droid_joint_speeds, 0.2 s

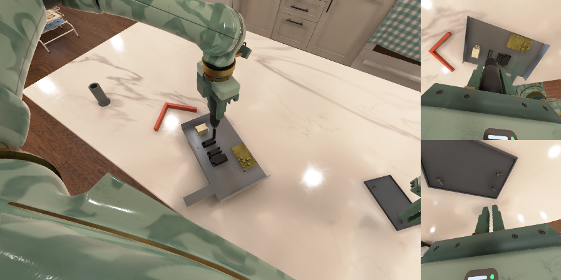R joints 47 36 -32 63 111 -145 -97, 461 -384 58, -38 7 -92, -30 -95 5, 9. L joints 108 41 -112 112 118 -88 63, 439 182 203, 0 2 -100, -52 -85 -1, 34. Torso joints 338. Base. Head 28 58. Camera 127 32 599, 47 25 -85, 47 -88 0

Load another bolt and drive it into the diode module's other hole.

[0.07, -0.23, 0.11, -0.42, -0.60, -0.08, -1.51, 0.92, 0.00, 0.00, 0.00, 0.00, 0.00, 0.00, 0.01, 0.78, 0.000, 0.000, 0.000, 0.00, 0.00, 0.00]
